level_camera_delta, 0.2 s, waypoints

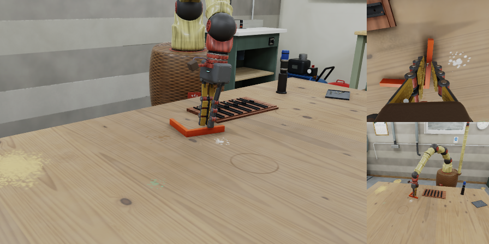R 82 347 1053, -10 99 -6, 51 0 -86, 15. Base. Camera 389, 0 32 95, 100 -2 0

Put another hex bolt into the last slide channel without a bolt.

R504497501492502515500 B500500500
